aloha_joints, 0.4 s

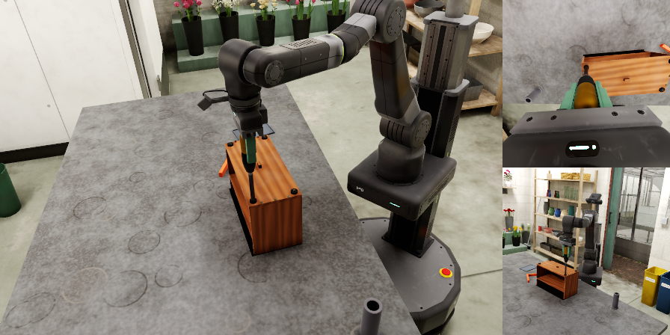R joints 5 35 47 0 97 27, 626 -112 328, 1 0 -100, -52 -85 -1, 32. Torso joints 355. Base. Camera 1167 478 867, -55 -60 -59, -69 72 -8
[0.085, 0.616, 0.826, 0.005, 1.695, 0.463, 0.30, 0.355, 0.000, 0.000, 0.000]

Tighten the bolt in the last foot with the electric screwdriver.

[0.084, 0.619, 0.831, 0.003, 1.692, 0.464, 0.00, 0.355, 0.000, 0.000, 0.000]
